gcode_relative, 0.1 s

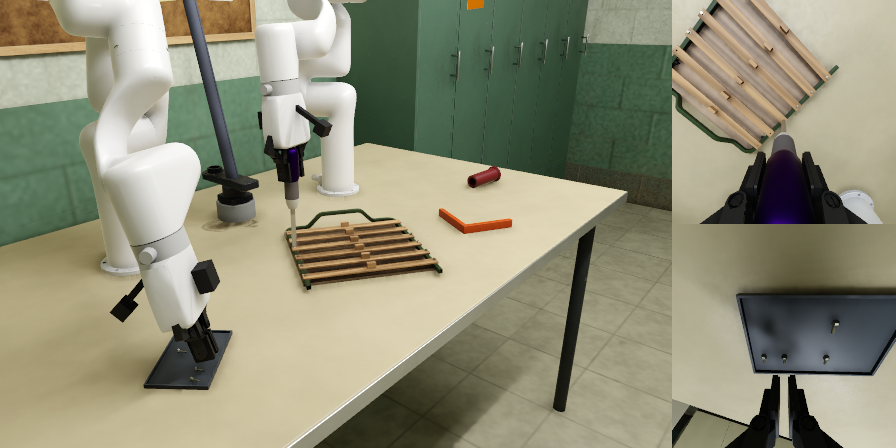R 506 -448 53, 22 14 -96, -63 78 -3, 8. L 301 -72 202, 10 1 -100, 18 -98 1, 36. Camera 1127 -812 512, -64 68 -37, 73 68 -2

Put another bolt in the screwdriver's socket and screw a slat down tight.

T1 G91 G1 X0.0 Y0.0 Z0.0 A0.0 B0.0 C0.0 S9.0
T2 G91 G1 X0.7 Y0.1 Z0.0 A0.0 B0.0 C0.0 S0.0
